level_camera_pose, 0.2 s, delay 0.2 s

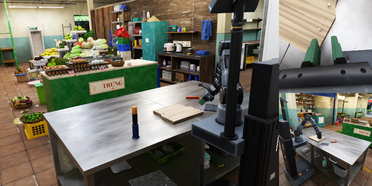R 460 570 1643, -62 76 21, 33 0 94, 26. Base. Camera 1415, -1 28 96, 100 4 0
R615643661438576521533500594026 B500500500

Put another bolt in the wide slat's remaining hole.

R638644666422557527532500595026
